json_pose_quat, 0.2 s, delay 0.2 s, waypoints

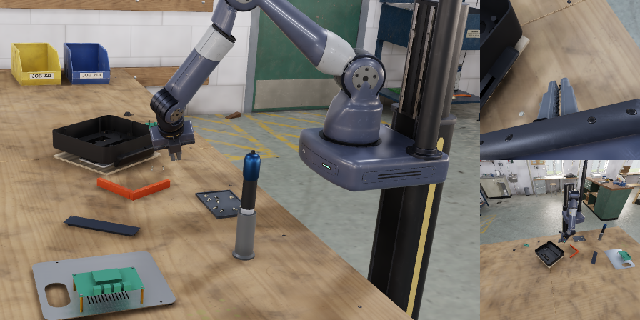R 450 -256 38, -30 -53 -80, -95 22 21, 6. Base. Camera 1024 1420 664, -39 -86 -33, -92 39 8
{"arm": {"position": [0.450, -0.256, 0.038], "rotation": [0.301, 0.616, -0.719, 0.109], "gripper": 0.006}, "base": [0.000, 0.000, 0.000]}

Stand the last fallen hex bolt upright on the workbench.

{"arm": {"position": [0.449, -0.257, 0.041], "rotation": [0.116, 0.620, -0.775, -0.030], "gripper": 0.004}, "base": [0.000, 0.000, 0.001]}
